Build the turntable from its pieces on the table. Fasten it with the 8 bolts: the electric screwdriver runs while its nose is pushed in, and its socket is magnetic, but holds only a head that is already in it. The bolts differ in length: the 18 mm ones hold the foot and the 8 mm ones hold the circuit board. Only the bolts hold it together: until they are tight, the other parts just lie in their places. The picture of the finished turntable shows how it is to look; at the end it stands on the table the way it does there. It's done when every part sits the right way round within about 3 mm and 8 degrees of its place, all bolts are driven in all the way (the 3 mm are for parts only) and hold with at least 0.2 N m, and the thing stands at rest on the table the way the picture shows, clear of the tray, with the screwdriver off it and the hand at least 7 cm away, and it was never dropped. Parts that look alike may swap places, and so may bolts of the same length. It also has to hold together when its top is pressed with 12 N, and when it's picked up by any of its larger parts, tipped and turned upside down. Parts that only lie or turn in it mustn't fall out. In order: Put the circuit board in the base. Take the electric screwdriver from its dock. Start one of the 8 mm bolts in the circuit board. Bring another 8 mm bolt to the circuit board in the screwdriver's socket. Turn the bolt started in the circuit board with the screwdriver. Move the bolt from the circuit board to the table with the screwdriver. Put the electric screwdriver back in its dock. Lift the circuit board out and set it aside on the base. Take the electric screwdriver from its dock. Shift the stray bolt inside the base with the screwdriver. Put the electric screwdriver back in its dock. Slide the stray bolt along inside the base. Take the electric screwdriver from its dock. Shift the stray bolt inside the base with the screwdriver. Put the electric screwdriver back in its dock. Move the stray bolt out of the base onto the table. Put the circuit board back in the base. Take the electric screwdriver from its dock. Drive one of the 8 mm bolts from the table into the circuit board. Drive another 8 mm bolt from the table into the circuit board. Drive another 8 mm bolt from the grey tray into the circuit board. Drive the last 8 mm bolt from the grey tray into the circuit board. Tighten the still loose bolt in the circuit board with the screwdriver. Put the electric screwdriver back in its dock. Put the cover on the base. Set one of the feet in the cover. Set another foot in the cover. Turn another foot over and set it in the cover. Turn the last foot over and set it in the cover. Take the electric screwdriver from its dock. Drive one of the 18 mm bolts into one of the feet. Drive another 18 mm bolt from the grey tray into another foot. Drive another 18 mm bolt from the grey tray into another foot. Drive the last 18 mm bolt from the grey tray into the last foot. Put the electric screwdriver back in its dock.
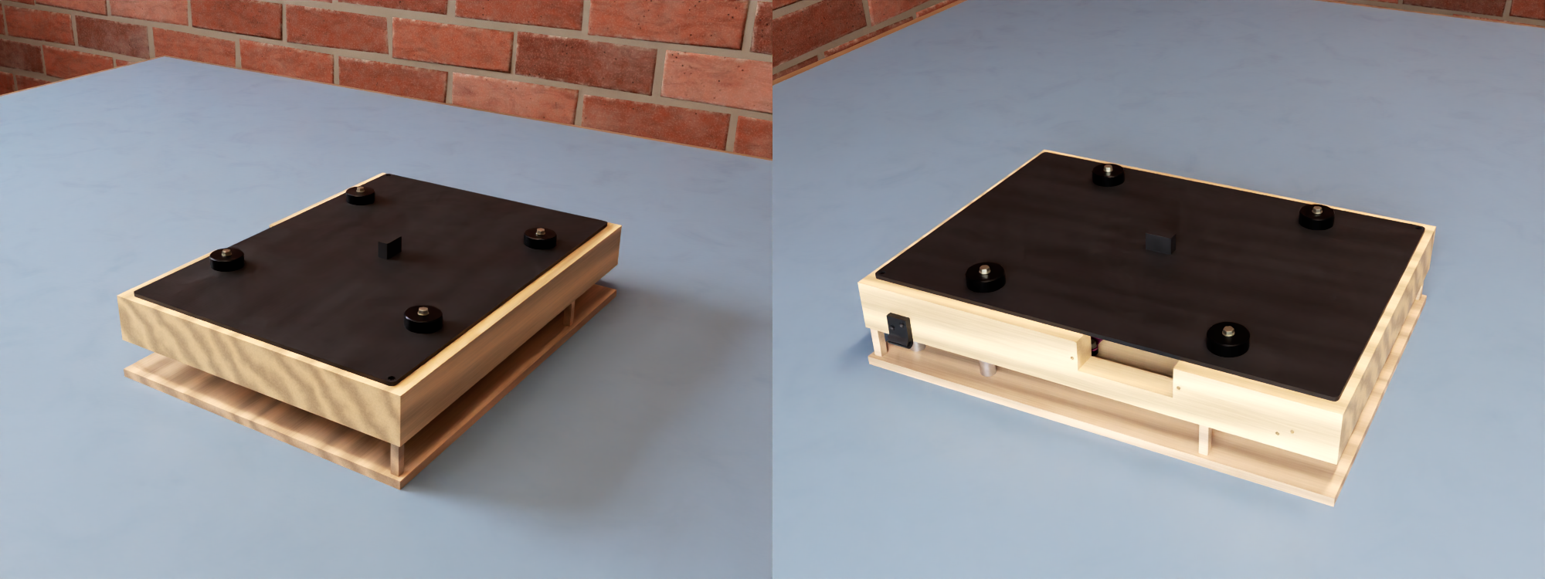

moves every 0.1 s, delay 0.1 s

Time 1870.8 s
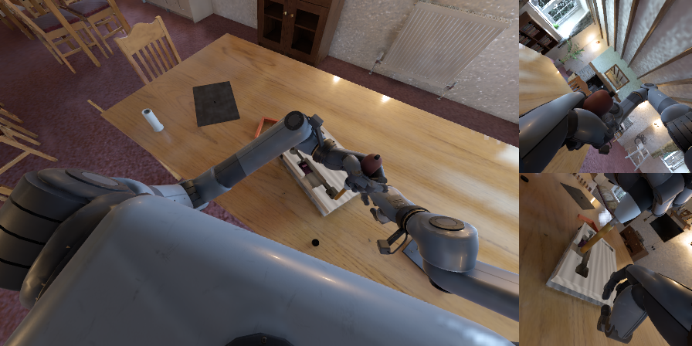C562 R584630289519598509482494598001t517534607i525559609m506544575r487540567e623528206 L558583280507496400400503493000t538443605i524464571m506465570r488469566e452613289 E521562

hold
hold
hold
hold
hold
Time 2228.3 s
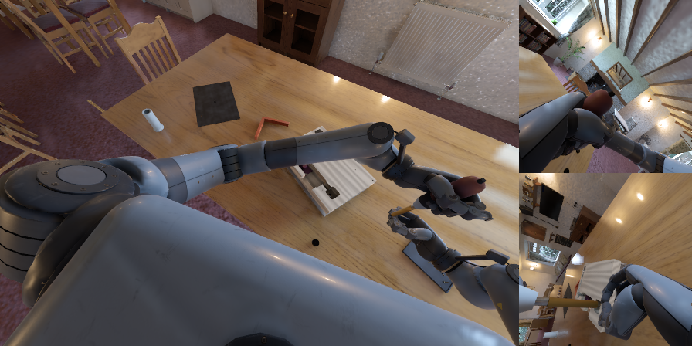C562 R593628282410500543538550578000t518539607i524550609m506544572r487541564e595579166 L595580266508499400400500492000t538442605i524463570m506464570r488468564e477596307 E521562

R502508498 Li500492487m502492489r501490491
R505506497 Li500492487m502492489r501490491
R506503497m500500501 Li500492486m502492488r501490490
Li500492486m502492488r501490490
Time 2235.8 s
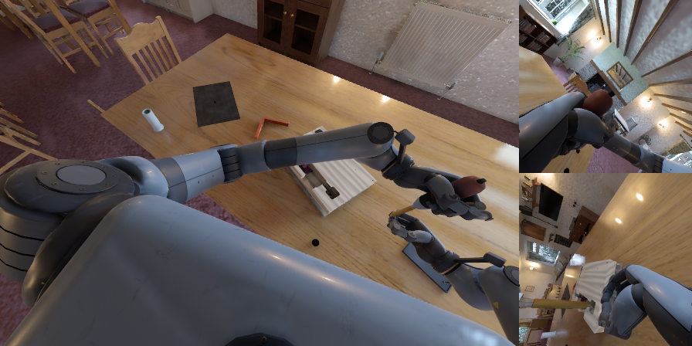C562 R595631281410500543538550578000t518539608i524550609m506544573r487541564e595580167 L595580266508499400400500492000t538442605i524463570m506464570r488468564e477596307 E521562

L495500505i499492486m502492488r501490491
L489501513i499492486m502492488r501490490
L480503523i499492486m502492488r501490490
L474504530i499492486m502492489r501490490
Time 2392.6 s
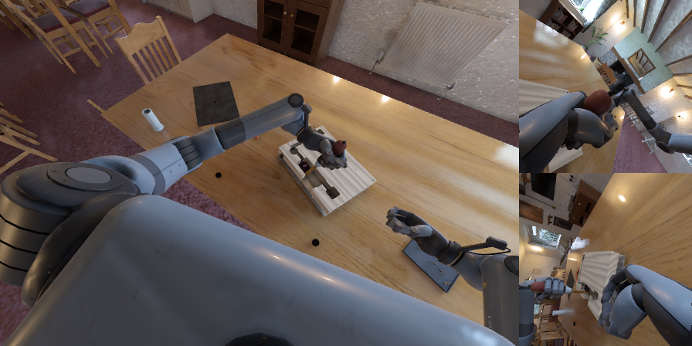C562 R595630281404495528520558579000t518540608i524550608m506544572r487541564e584599176 L555609309508508401403478491000t538441605i524463570m506464569r488468564e448597313 E521562

L496501501500500500500i499492487m503492489r501490490
L492500502499500496500i499492487m503492489r501490490
L487499504497499491500i499492487m503492489r501490490
L484499505496499489500i499492487m503492489r501490490
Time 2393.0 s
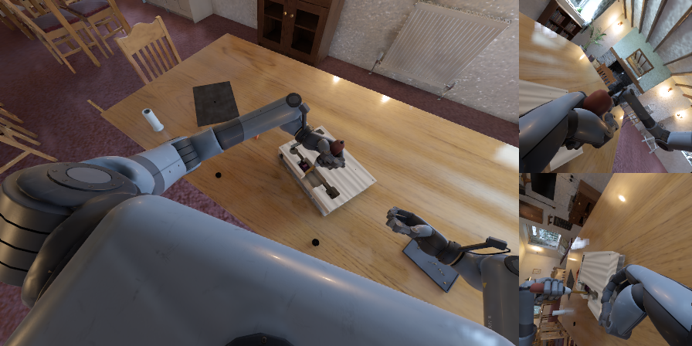C562 R594630281404495528520558579000t518540608i524550608m506544572r487541564e584599176 L553609310507507401402481491000t538441605i524463570m506464569r488468564e446597313 E521562

L484499506496500489500i499492487m503492489r501490491
L486500505497500491500i499492487m503492489r501490491
L488501504497500492500i499492487m503492489r501490491
Li499492487m503492489r501490490
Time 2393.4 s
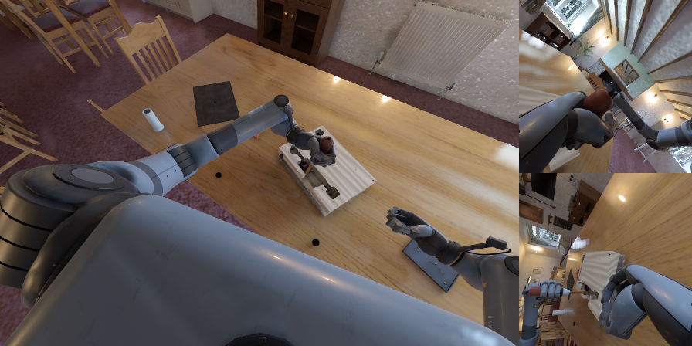C562 R595630281404495528520558579000t518540608i524550608m506544572r487541564e584599176 L546608312509502400400498491000t538441605i524463570m506464569r488468564e443601308 E521562

Li499492487m503492489r501490490
L500503500i499492487m503492489r501490490
Li499492487m503492489r501490491
Li499492487m503492489r501490491
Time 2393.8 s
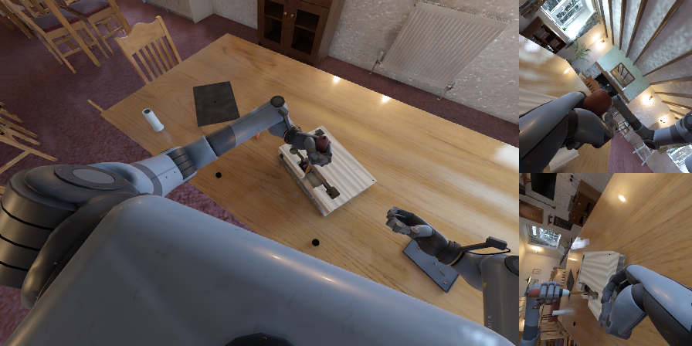C562 R595630281404495528520558579000t518540608i524550608m506544572r487541564e584599176 L545608312509501400400501491000t538441605i524463570m506464569r488468564e443602308 E521562

Li499492487m503492489r501490491
L499501500i499492487m503492489r501490491
Li499492487m503492489r501490491
Li499492487m503492489r501490490
L500502499i499492487m503492489r501490490
Li499492487m503492489r501490490
L500502499i499492487m503492489r501490491
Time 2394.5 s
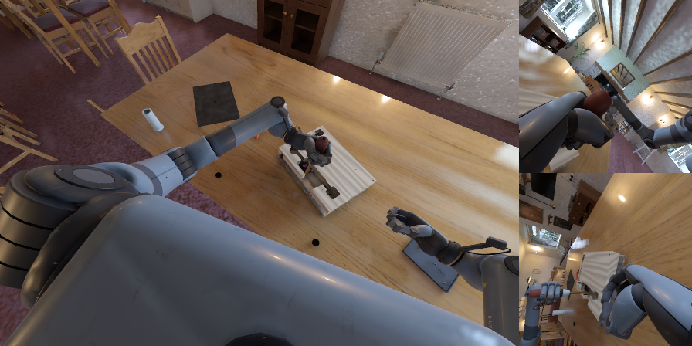C562 R595630281404495528520558579000t518540608i524550608m506544572r487541564e584599176 L545608312508501400400501492000t538441605i524463570m506464569r488468564e443602307 E521562

L499502499i499492487m503492489r501490491
L499502499i499492487m503492489r501490491
L500503499i499492487m503492489r501490491
Li499492487m503492489r501490491
Li499492487m503492489r501490491
Li499492487m503492489r501490491
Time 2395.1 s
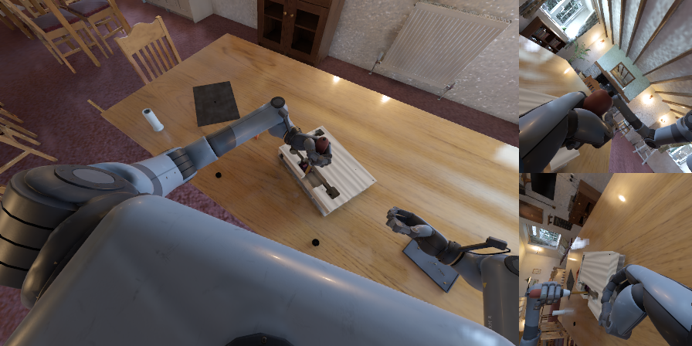C562 R595630281404495528520558579000t518540608i524550608m506544572r487541564e584599176 L545608312509501400400501491000t538441605i524463570m506464569r488468564e443602307 E521562

Li499492487m503492489r501490491
L499502500i499492487m503492489r501490491
Li499492487m503492489r501490491
L499503499i499492487m503492489r501490491
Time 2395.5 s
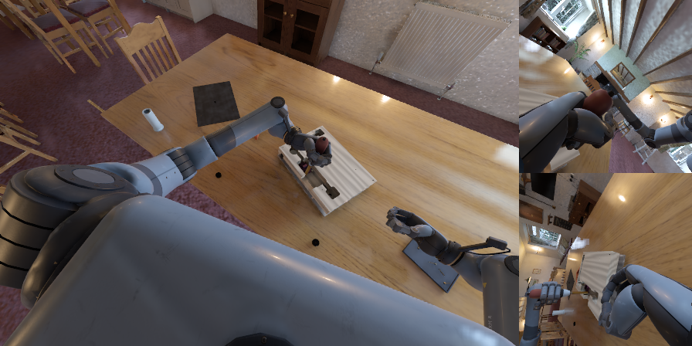C562 R595630281404495528520558579000t518540608i524550608m506544572r487541564e584599176 L545608312509501400400501491000t538441605i524463570m506464569r488468564e443602307 E521562

Li499492487m503492489r501490491
L500502499i499492487m503492489r501490491
Li499492487m503492489r501490491
Li499492487m503492489r501490490
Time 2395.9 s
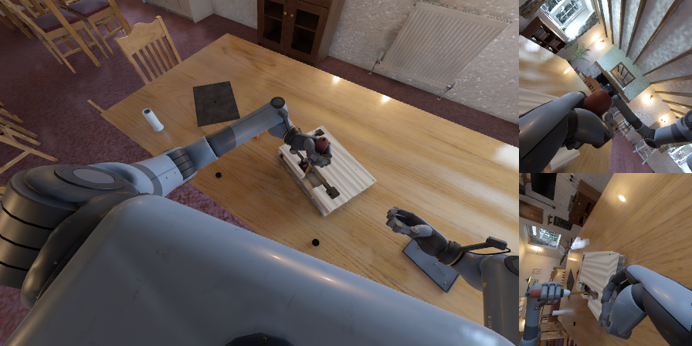C562 R595630281404495528520558579000t518540608i524550608m506544572r487541564e584599176 L545609312509502400400501491000t538441605i524463570m506464569r488468564e443602307 E521562

L500503500i499492487m503492489r501490490
Li499492487m503492489r501490491
Li499492487m503492489r501490491
Li499492487m503492489r501490491
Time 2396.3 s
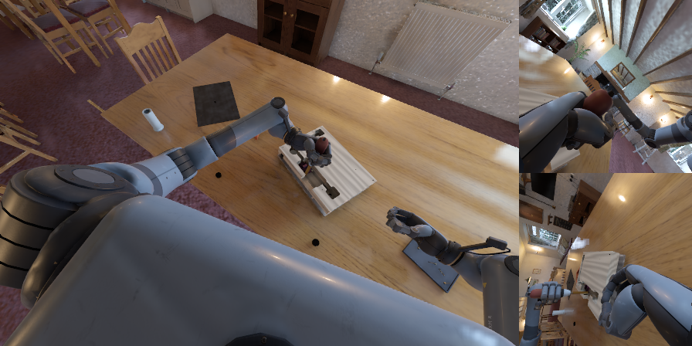C562 R595630281404495528520558579000t518540608i524550608m506544572r487541564e584599176 L545609312509501400400501491000t538441605i524463570m506464569r488468564e444602307 E521562

Li499492487m503492489r501490491
Li499492487m503492489r501490491
Li499492487m503492489r501490491
Li499492487m503492489r501490491
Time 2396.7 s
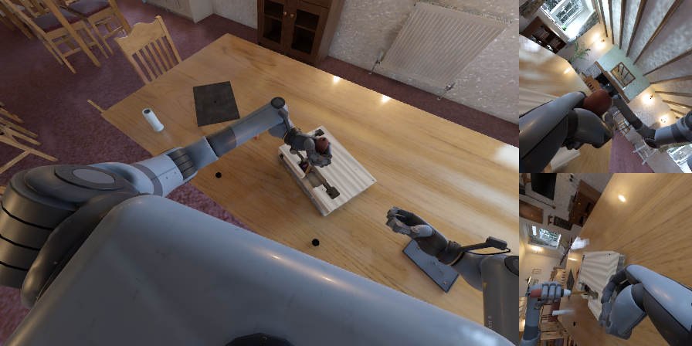C562 R595630281404495528520558579000t518540608i524550608m506544572r487541564e584599176 L545609312509501400400501491000t538441605i524463570m506464569r488468564e444602307 E521562

Li499492487m503492489r501490491
Li499492487m503492489r501490491
L499503499i499492487m503492489r501490491
Li499493487m503493488r501491490
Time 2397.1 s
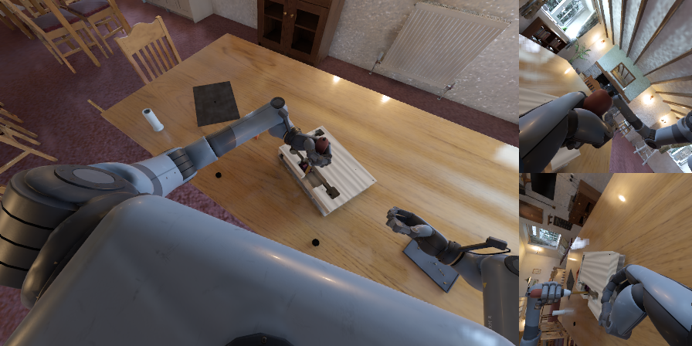C562 R595630281404495528520558579000t518540608i524550608m506544572r487541564e584599176 L545609312509501400400501491000t538441605i524463570m506464570r488468564e443602307 E521562

L500502499i499493487m503493488r501491490
Li499493487m503493488r501491490
Li499493487m503492488r501490490
Li499493487m503492488r501490490
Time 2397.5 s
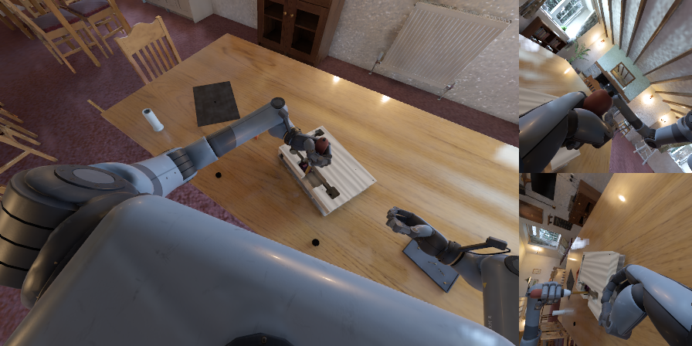C562 R595630281404495528520558579000t518540608i524550608m506544572r487541564e584599176 L545609312509501400400501491000t538441605i524463570m506464569r488468564e444602307 E521562

Li499493487m503492489r501490490
Li499493487m503492489r501490491
Li499493487m503492489r501490491
Li499493487m503492489r501490491
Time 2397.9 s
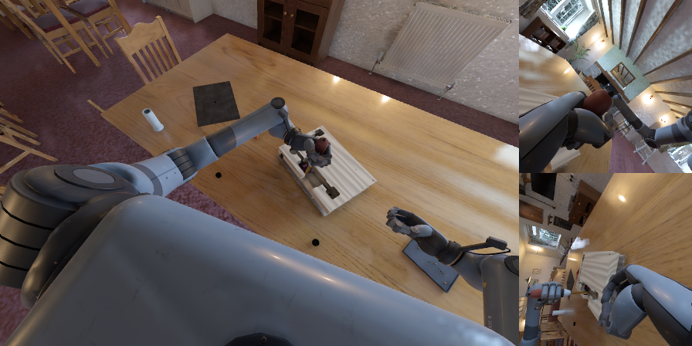C562 R595630281404495528520558579000t518540608i524550608m506544572r487541564e584599176 L545609312509501400400501491000t538441605i524463570m506464569r488468564e444602307 E521562

Li499493487m503492489r501490491e523527465
Li499493486m503492489r501490490
Li499493486m503492488r501490490
Li499493486m503493488r501490490
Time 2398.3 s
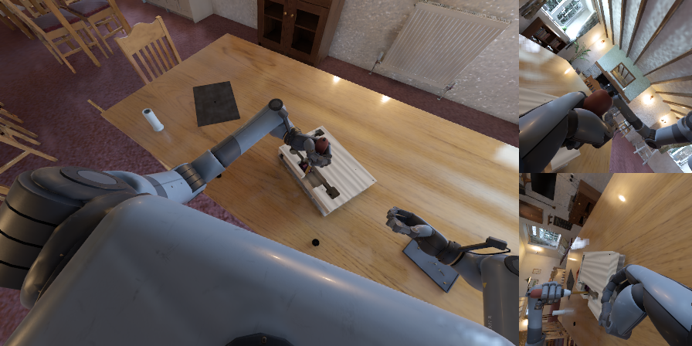C562 R594630282404495528520558579000t518540608i524550608m506544572r487541564e584599177 L545609312509502400400501491000t538441605i524463570m506464569r488468564e449609299 E521562

Li499493487m503492488r501490491
Li499493486m503492488r501490490
Li499493486m503493488r501491490
Li499493486m503492488r501490490
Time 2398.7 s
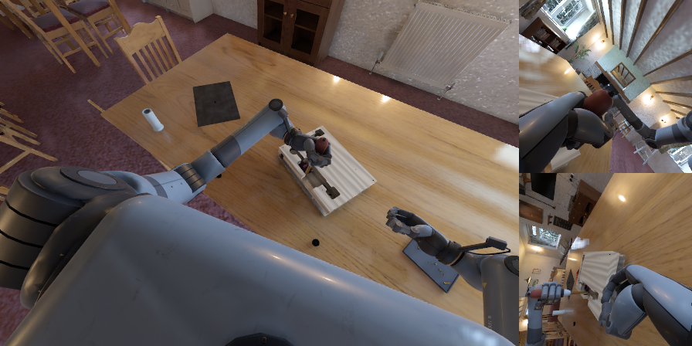C562 R595630281404495528520558579000t518540608i524550608m506544572r487541564e584599176 L545609312509502400400501491000t538441605i524463570m506464569r488468564e449609299 E521562

Li499493487m503492489r501490491
Li499493487m503492489r501490491
Li499493487m503492489r501490491
Li499493487m503492489r501490491
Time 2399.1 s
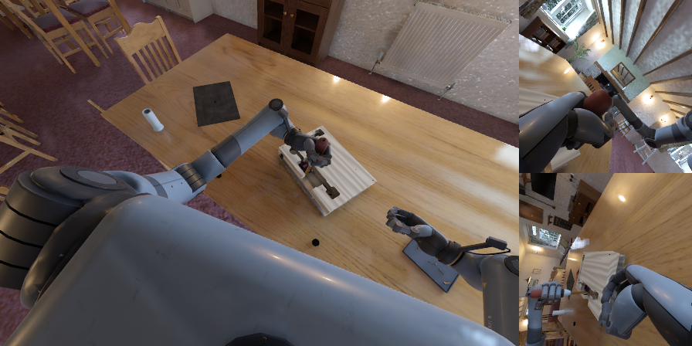C562 R595630281404495528520558579000t518540608i524550608m506544572r487541564e584599176 L545609312509502400400501491000t538441605i524463570m506464569r488468564e449609299 E521562

Li499493487m503492489r501490491
Li499493487m503492489r501490491
Li499493487m503492489r501490491
Li499493487m503492489r501490491
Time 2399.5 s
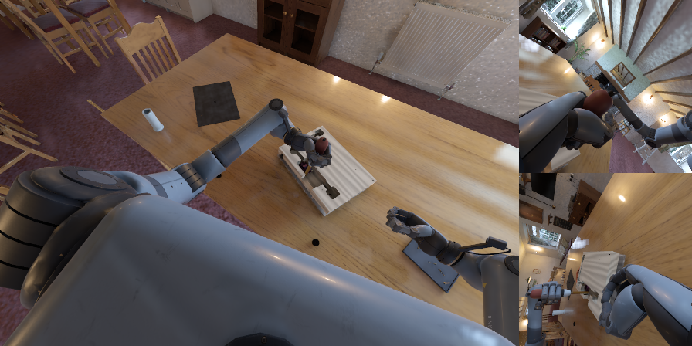C562 R595630281404495528520558579000t518540608i524550608m506544572r487541564e584599176 L545609312509502400400501491000t538441605i524463570m506464569r488468564e449609299 E521562

Li499493487m503492489r501490491
Li499493487m503492489r501490491
Li499493487m503492489r501490491
Li499493487m503492489r501490491
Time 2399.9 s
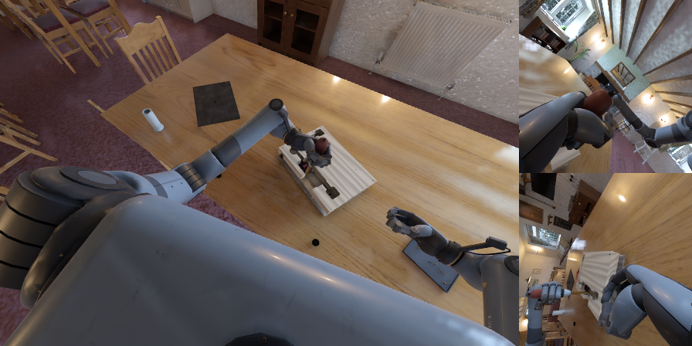C562 R595630281404495528520558579000t518540608i524550608m506544572r487541564e584599176 L545609312509502400400501492000t538441605i524463570m506464569r488468564e449609299 E521562

Li499493487m503492489r501490491
Li499493487m503492489r501490491
Li499493487m503492489r501490491
Li499493487m503492489r501490491
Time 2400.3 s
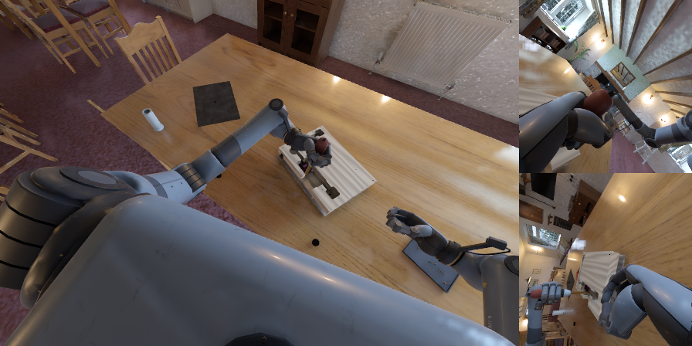C562 R595630281404495528520558579000t518540608i524550608m506544572r487541564e584599176 L545609312509502400400501491000t538441605i524463570m506464569r488468564e449609299 E521562

Li499493487m503492489r501490491
Li499493487m503492489r501490491
Li499493487m503492489r501490491
Li499493486m503492489r501490491
